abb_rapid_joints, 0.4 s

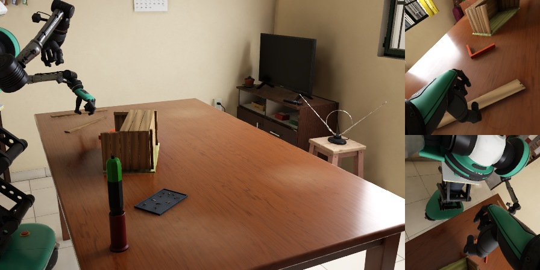R joints 89 39 -50 106 120 -115 -59, 371 -128 354, 14 -13 -98, -73 66 -20, 20, tips 16 22 106, 17 72 107, 6 43 74, -10 41 66, -21 39 60. L joints -20 50 19 122 72 -62 -12, 388 302 51, -7 -18 -98, -90 44 -1, 26, tips 16 -19 107, 16 -75 108, 6 -44 74, -10 -40 66, -21 -39 59. Torso joints 233. Base. Camera 765 -1743 582, 10 95 -30, 99 -10 0
T_ROB_R: MoveAbsJ [89.4,39.3,-49.6,105.7,120.5,-114.8,-59.0], vmax, fine, tool0;
T_ROB_R: g_MoveTo 20.0;
T_ROB_R: Set_thumb [16.5,22.4,106.3];
T_ROB_R: Set_index [16.8,71.6,107.2];
T_ROB_R: Set_middle [6.2,43.1,73.9];
T_ROB_R: Set_ring [-9.8,40.6,65.9];
T_ROB_R: Set_little [-20.9,39.1,59.5];
T_ROB_L: MoveAbsJ [-19.8,50.4,18.5,122.4,71.6,-61.6,-12.2], vmax, fine, tool0;
T_ROB_L: g_MoveTo 25.7;
T_ROB_L: Set_thumb [16.1,-18.6,106.7];
T_ROB_L: Set_index [16.2,-75.1,107.8];
T_ROB_L: Set_middle [6.3,-43.5,74.0];
T_ROB_L: Set_ring [-9.9,-40.0,65.7];
T_ROB_L: Set_little [-21.0,-39.3,59.1];
Set_torso [233.3];
Set_base [0.0,0.0,0.0];

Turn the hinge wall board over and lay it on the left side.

T_ROB_R: MoveAbsJ [89.5,39.3,-49.6,105.7,120.5,-114.9,-59.0], vmax, fine, tool0;
T_ROB_R: g_MoveTo 19.8;
T_ROB_R: Set_thumb [16.5,22.9,106.3];
T_ROB_R: Set_index [16.8,71.7,107.1];
T_ROB_R: Set_middle [6.2,43.1,73.3];
T_ROB_R: Set_ring [-9.8,40.8,65.5];
T_ROB_R: Set_little [-20.9,39.1,58.9];
T_ROB_L: MoveAbsJ [-21.1,49.4,17.5,119.4,72.4,-60.1,-17.4], vmax, fine, tool0;
T_ROB_L: Set_thumb [16.0,-18.4,106.7];
T_ROB_L: Set_index [15.8,-75.1,107.7];
T_ROB_L: Set_middle [6.3,-43.5,74.1];
T_ROB_L: Set_ring [-9.9,-39.9,65.6];
T_ROB_L: Set_little [-20.7,-39.5,58.9];
Set_base [0.2,0.0,0.0];
